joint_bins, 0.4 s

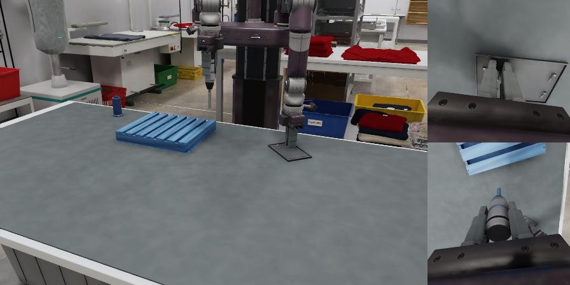R joints -26 44 8 89 -2 39 -58, 473 7 282, 0 -2 -100, -100 9 -1, 33. L joints 18 78 12 94 3 -4 -72, 374 290 15, 0 0 -100, 78 62 0, 12. Torso joints 849. Base. Camera 1628 515 532, -85 -36 -38, -39 92 0

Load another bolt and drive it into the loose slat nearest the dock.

128 128 128 128 128 128 128 0 129 128 128 128 127 129 129 0 128 128 128 128
